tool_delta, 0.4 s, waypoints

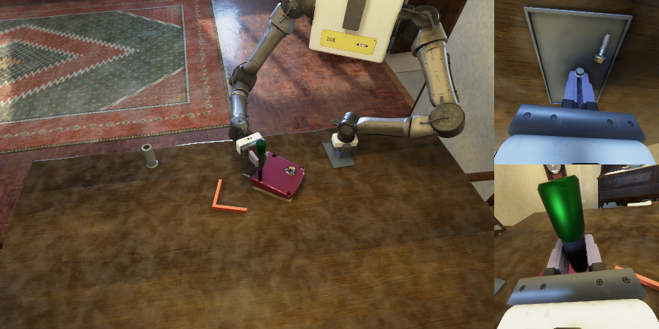R 38 909 770, 48 1 -88, -88 0 -48, 29. L 386 1079 940, 0 100 0, 100 0 6, 5. Base. Camera 1095, -1 77 63, 100 1 0

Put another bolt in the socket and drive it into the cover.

R497499500500500500489 L500500500500500500495
